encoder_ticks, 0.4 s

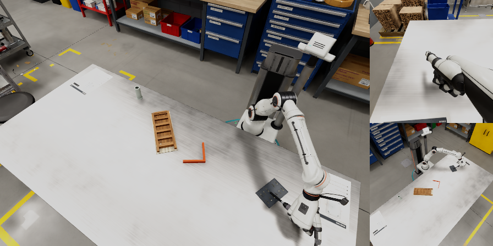R joints -34 25 76 -19 53 55, 666 454 784, -7 55 -83, 91 -30 -28, 0, tips 92 135 113, 31 57 93, 7 52 85, -17 52 75, -40 60 91. Torso joints 179. Base. Camera 1151 50 1847, -54 -32 -78, -51 86 0
1659,2337,2911,1833,2650,2670,0,92,135,113,31,57,93,7,52,85,-17,52,75,-40,60,91,179,0,0,2048

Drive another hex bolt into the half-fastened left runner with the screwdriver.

1663,2328,2926,1830,2646,2668,0,91,136,113,32,60,89,7,56,81,-17,53,74,-41,61,91,179,0,0,2048
